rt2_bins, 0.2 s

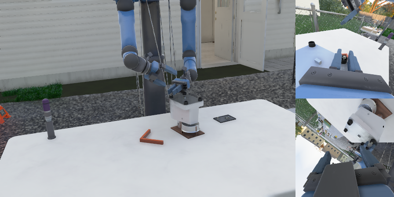R 636 -123 1091, -3 86 -50, -59 -42 -69, 94. L 529 -74 984, 59 -78 -21, -80 -60 0, 23. Base. Camera 2085 -599 1480, -92 23 -31, 26 96 -6

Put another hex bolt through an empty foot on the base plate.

0 128 128 128 128 128 128 0 128 128 142 128 128 128 194 128 128 128
